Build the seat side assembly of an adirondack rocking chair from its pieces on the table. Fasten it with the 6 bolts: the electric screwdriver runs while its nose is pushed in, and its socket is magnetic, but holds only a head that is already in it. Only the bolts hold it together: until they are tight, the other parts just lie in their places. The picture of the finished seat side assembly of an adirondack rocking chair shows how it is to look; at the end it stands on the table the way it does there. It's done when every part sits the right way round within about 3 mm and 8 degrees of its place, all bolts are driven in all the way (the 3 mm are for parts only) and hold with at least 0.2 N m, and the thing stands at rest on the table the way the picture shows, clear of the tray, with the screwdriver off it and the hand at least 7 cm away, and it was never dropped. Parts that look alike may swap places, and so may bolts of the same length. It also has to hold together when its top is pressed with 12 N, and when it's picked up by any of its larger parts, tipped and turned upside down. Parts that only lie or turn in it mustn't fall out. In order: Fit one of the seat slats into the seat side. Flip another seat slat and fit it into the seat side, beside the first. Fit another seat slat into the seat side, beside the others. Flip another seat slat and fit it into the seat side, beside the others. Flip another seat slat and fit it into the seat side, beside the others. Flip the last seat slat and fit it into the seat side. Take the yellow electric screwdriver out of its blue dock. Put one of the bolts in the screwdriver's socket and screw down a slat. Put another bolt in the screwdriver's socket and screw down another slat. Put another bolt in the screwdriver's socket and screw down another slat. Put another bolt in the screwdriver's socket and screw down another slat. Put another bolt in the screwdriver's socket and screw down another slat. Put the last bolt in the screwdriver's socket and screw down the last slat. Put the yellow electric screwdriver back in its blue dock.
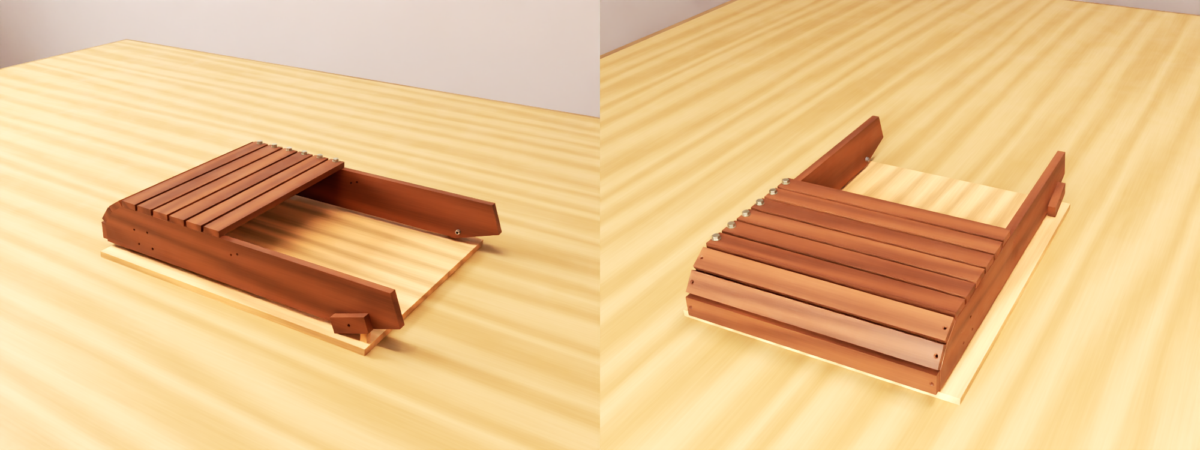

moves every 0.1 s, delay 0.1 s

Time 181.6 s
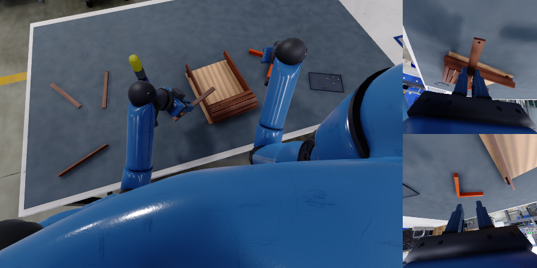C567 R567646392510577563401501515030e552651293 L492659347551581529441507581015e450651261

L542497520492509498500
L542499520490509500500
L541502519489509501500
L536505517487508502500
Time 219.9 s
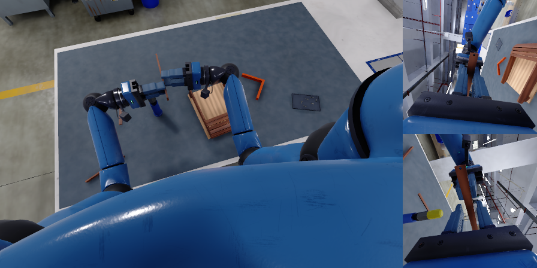C568 R467631355400501492499400500032e545645283 L470630346596500528500600500015e439644254

R500499500500500500476
hold
hold
hold
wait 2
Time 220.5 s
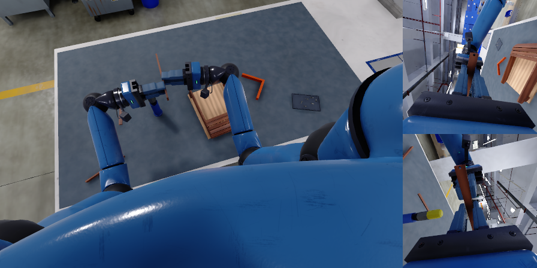C568 R467631355400501492499400500016e545645283 L470630346596500528500600500015e439644254

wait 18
L500500500500500500515
hold
hold
hold
hold
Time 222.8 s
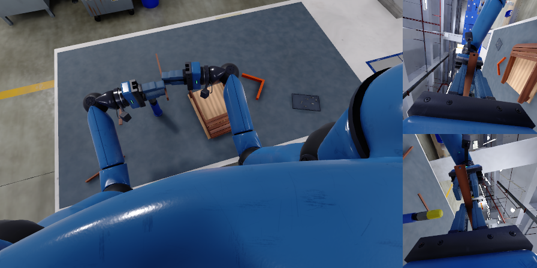C568 R467631355400501492499400500015e545645283 L470631346596500528500600500030e439644254

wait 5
R502500500 L499500499
R506501501500500498500 L496500498
R510505502499501496500 L492499497
R517513503497501491500 L487499496
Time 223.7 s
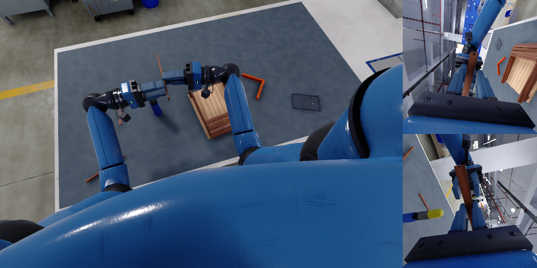C568 R468631355400502492498400500015e545645283 L470631345596500528500600500030e439644254

R523522504494501484500 L483499495
R529531505492503477500 L483497495
R531537506490505472500 L485494495
R531539505489508470500 L490490497
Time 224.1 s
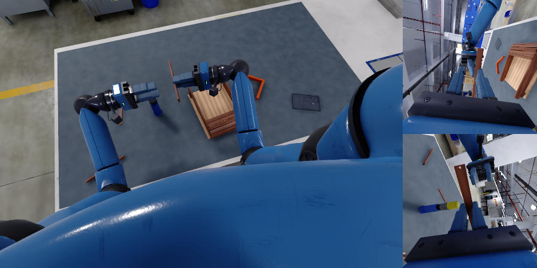C568 R478640357403524494475403508015e547645283 L463630343596500528500600500030e437644254

R531538504489510470500 L494488499
R530537504488512470500 L498488499
R529536504487514470500 L500490499
R529537504487516469500 L500492500
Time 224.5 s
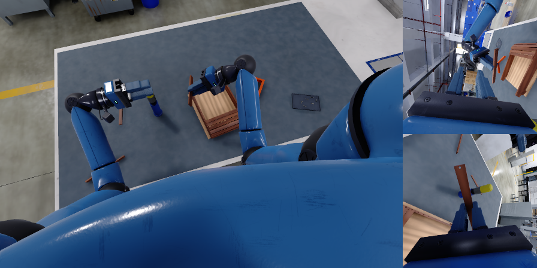C568 R492657359423564499439427531015e547644284 L460625342596500528500600500030e436643255

R530537503487517469500 L500495500
R530536503487517469500 L500498500
R529534502487517470500
R528532502489516471500
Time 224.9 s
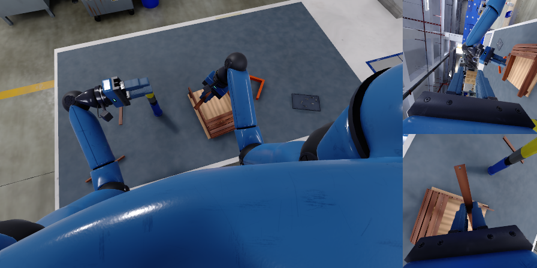C568 R506674361461592498426469560015e545644287 L460623342596500528500600500030e435643256

R527531501490516471500
R526530501490516471500
R525528500491515472500
R522525500493512474500
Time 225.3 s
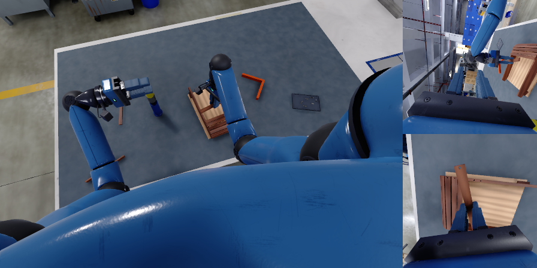C568 R518688361502599486440512579015e540641294 L460623342596500528500600500030e435643256

R519521500494510478500
R513514500496507485500
R507508500498504491500
R503504500
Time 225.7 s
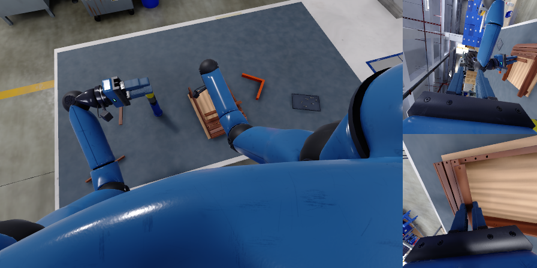C568 R526697361531591474462537585015e536637301 L460623343596500528500600500030e436643256

hold
hold
R500499500500500500500
hold
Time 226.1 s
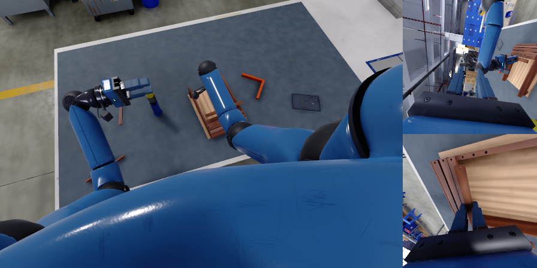C568 R527698361534590473464539585015e535636302 L460623342596500528500600500030e435643256

hold
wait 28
R500500499
R498502499499500499500
R496504498498500499500
